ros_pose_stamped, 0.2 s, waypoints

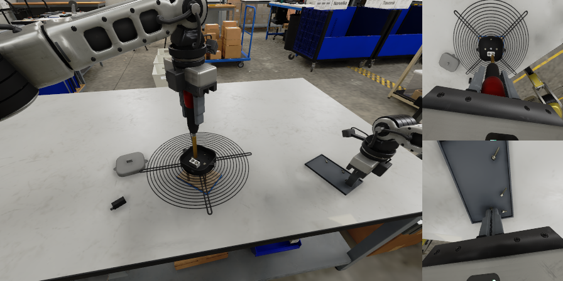R 485 -442 775, 0 0 -100, 54 -84 0, 2. L 497 44 1012, 0 0 -100, -71 -70 0, 35. Base. Head 0 40. Camera 125 0 1245, 77 0 -64, 0 -100 0
right_pose: {position: {x: 0.4850, y: -0.4422, z: 0.7750}, orientation: {x: 0.960, y: 0.280, z: -0.001, w: 0.001}}
right_gripper: {position: 0.0017}
left_pose: {position: {x: 0.4973, y: 0.0440, z: 1.0116}, orientation: {x: -0.923, y: 0.385, z: -0.002, w: 0.000}}
left_gripper: {position: 0.0346}
base: {forward: 0.0000, left: 0.0000, turn_left: 0.000}
head: {pan: 0.000, tilt: 0.697}

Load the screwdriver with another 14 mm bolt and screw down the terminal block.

right_pose: {position: {x: 0.4841, y: -0.4422, z: 0.7740}, orientation: {x: 0.960, y: 0.280, z: -0.003, w: 0.001}}
right_gripper: {position: 0.0003}
left_pose: {position: {x: 0.4973, y: 0.0430, z: 1.0137}, orientation: {x: -0.923, y: 0.385, z: -0.002, w: 0.000}}
left_gripper: {position: 0.0247}
base: {forward: -0.0001, left: 0.0002, turn_left: 0.000}
head: {pan: -0.002, tilt: 0.697}
